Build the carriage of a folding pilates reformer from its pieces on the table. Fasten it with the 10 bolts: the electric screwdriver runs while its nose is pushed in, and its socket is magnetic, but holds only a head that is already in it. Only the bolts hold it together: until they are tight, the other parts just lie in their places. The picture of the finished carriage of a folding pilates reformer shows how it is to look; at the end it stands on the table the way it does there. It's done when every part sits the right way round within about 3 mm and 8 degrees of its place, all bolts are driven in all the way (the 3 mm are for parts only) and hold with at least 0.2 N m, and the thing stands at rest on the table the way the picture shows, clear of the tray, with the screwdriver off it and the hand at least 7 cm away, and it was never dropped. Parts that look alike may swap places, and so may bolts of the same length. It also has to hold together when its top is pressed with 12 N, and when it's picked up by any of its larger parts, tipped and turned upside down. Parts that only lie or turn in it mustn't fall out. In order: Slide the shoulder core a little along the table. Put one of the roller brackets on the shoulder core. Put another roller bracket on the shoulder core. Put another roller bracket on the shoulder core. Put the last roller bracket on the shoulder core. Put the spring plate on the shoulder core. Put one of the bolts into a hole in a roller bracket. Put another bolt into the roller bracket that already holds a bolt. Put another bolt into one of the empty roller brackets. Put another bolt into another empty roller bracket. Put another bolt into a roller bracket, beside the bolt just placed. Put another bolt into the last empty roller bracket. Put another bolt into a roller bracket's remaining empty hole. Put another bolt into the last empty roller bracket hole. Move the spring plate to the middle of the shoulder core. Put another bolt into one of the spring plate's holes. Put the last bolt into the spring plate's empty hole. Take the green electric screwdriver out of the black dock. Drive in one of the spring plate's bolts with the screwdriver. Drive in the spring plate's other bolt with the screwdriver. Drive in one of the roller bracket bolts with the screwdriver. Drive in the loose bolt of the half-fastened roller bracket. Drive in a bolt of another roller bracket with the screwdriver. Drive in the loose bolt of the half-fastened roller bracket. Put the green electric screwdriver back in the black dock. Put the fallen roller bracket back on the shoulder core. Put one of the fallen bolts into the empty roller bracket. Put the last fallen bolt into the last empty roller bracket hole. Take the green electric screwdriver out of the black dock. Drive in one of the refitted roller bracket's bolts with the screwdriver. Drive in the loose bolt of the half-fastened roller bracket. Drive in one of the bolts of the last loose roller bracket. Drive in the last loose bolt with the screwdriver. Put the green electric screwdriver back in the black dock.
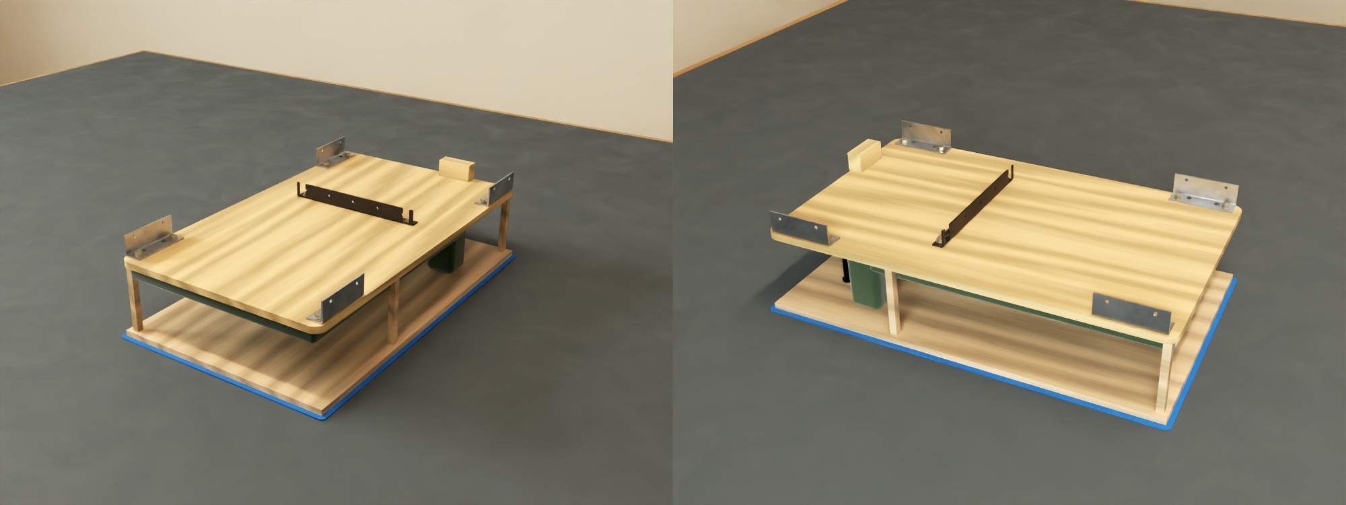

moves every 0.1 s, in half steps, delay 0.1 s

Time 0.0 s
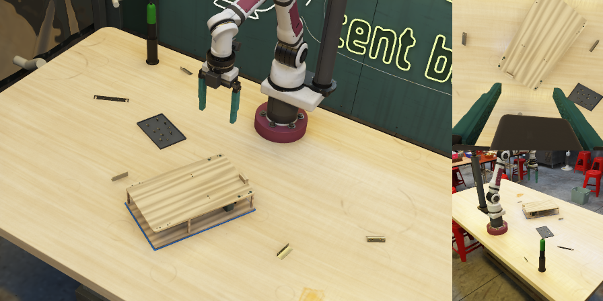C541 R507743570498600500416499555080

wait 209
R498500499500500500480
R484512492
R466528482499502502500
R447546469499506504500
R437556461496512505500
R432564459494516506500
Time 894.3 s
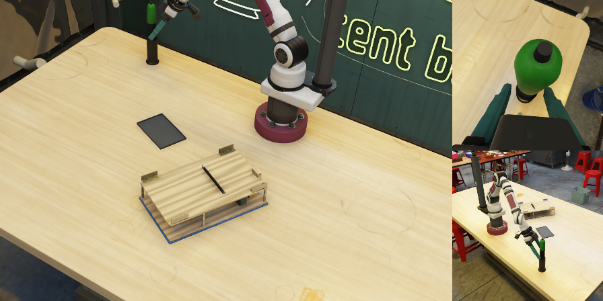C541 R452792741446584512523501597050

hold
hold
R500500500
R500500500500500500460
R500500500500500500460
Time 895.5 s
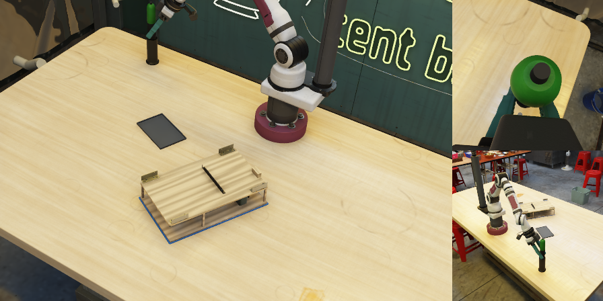C541 R450792742446583512523501597030

R500488500
R500486500
R500488500
hold
hold
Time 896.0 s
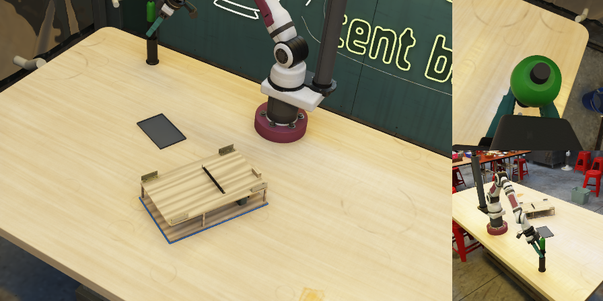C541 R450790742446584512523501597030

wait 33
R502492501
R502482501
R500468500
R498454499
R498442499
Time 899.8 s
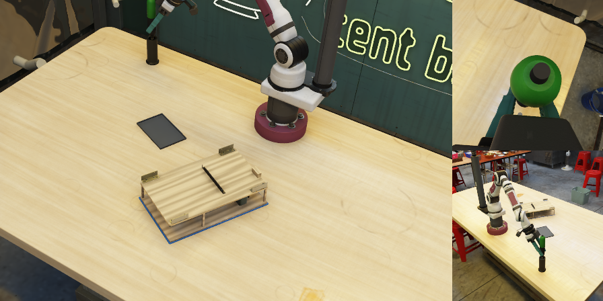C541 R450785742446584512523500597030

R498436499499500502500
R500432500
R499428502
R502440488500498500500
R505456468500496500500
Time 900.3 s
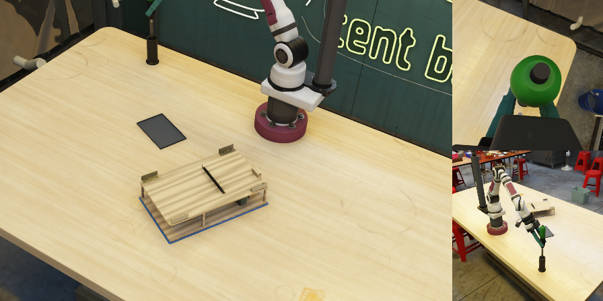C541 R450768742446583512523500597030

R506472441498492499500
R506482415497486497500
R508488399495484496500
R509492395496482494500
R512496394496480494500
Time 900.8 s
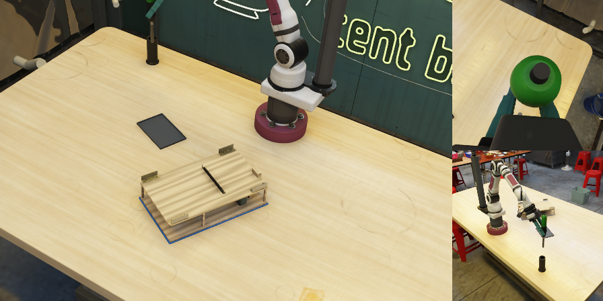C541 R452763726446584507515501599030

R512496394495480496500
R513496392495478496500
R513496392495476496500
R513496390495476496500
R513498390495476496500
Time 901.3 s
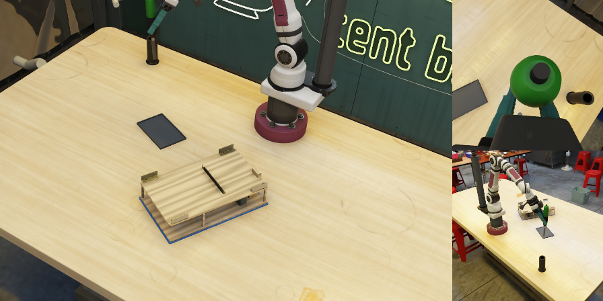C541 R455762696449586495495504600030

R514498388497474497500
R514498388497472497500
R513498386497470497500
R513498386497468497500
R515498386496468499500
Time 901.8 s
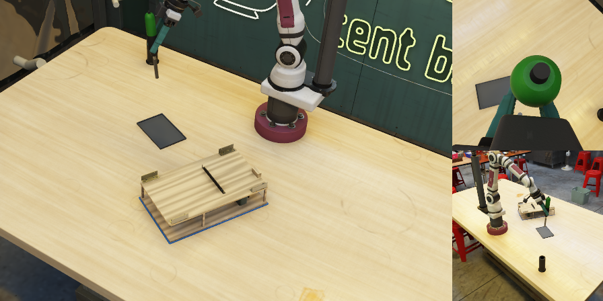C541 R458761668455588482472505596030

R516498389496468499500
R518498390498466499500
R518498390498466499500
R516498389498466499500
R516500387498466499500
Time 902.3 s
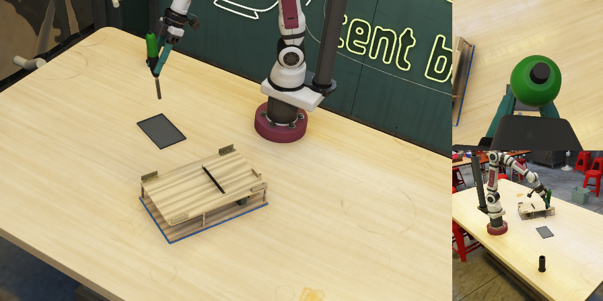C541 R461761640463588471447506584030

R516500387496466501500
R518502388496466501500
R520502388498466499500
R520500388497466501500
R520502390496468501500
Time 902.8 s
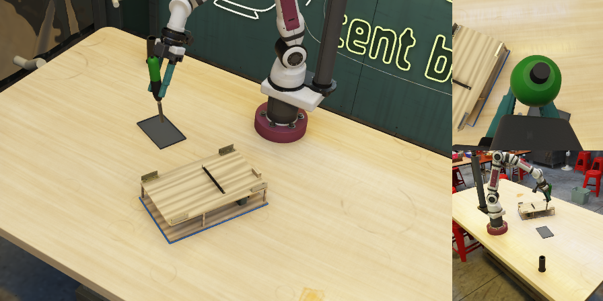C541 R465762611473588461424506565030

R520502390496468501500
R520502390497470503500
R521504391497470503500
R521506391495472502500
R523506392495472502500
